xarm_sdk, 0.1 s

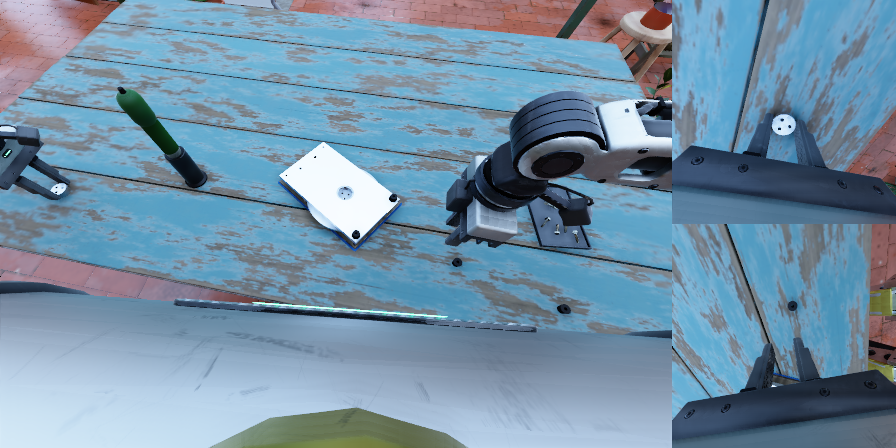R 288 -182 845, 0 0 -100, -99 16 0, 27. L 363 629 780, 0 0 -100, -100 0 0, 30. Base. Head 4 64. Camera 102 4 1225, 44 3 -90, 7 -100 0
right.set_servo_cartesian([288.3, -182.3, 844.7, -179.9, 0.3, -99.1])
right.set_gripper_position(206)
left.set_servo_cartesian([363.2, 629.1, 779.6, 179.9, 0.1, -89.9])
left.set_gripper_position(231)
base.move(0.0, 0.0, 0.0)
head.move(4.0, 64.1)

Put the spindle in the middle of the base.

right.set_servo_cartesian([261.6, -207.3, 832.9, -179.9, 0.0, -78.8])
left.set_servo_cartesian([363.1, 629.1, 779.7, 180.0, 0.2, -89.9])
left.set_gripper_position(0)
base.move(-0.2, 0.0, 0.0)
